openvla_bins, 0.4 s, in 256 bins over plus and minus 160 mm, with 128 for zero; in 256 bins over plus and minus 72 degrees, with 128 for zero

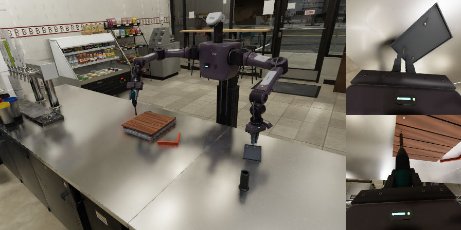R -296 -122 1609, -12 98 -14, 95 8 -29, 36. L 483 158 1287, 6 90 42, -92 22 -33, 10. Base. Camera 751, -6 -91 -42

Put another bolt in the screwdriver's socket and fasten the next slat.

129 130 128 128 128 128 61 129 132 128 128 128 128 24 128 128 128
